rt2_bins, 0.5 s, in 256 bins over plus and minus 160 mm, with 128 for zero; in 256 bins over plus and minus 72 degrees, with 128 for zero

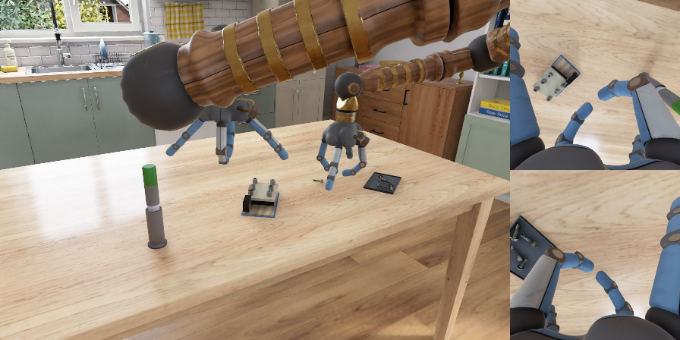R 612 -251 56, 0 0 -100, 94 35 0, 13, tips 0 -16 163, 146 0 158, 0 16 163, -146 0 158. L 701 151 188, 0 0 -100, -64 77 0, 22, tips 0 21 163, 146 0 157, 0 -21 163, -146 0 158. Base. Camera 19 726 524, 66 -65 -38, -70 -71 0

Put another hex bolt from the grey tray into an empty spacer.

0 114 113 127 128 128 107 238 128 128 128 128 128 128 128 128 128 128 128 128 128 128 128 128 128 128 226 128 128 128 128 128 128 128 128 128 128 128 128 128 128 128
